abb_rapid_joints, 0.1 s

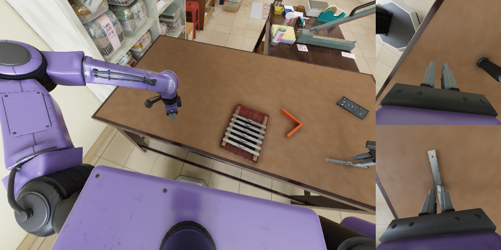R joints 103 80 49 50 -45 -84 80, 392 -731 47, 0 0 -100, 100 -1 0, 15. L joints 117 41 53 116 -56 -77 19, 439 150 111, 0 0 -100, 93 37 0, 19. Torso joints 705. Base. Camera 114 12 642, 47 9 -88, 19 -98 0
T_ROB_R: MoveAbsJ [103.5,79.9,48.7,49.9,-45.2,-83.7,80.0], vmax, fine, tool0;
T_ROB_R: g_MoveTo 14.6;
T_ROB_L: MoveAbsJ [117.5,41.2,53.2,116.0,-56.5,-77.4,19.1], vmax, fine, tool0;
T_ROB_L: g_MoveTo 18.6;
Set_torso [704.5];
Set_base [0.0,0.0,0.0];

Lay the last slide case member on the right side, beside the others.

T_ROB_R: MoveAbsJ [98.5,77.3,47.5,47.0,-41.4,-79.3,76.2], vmax, fine, tool0;
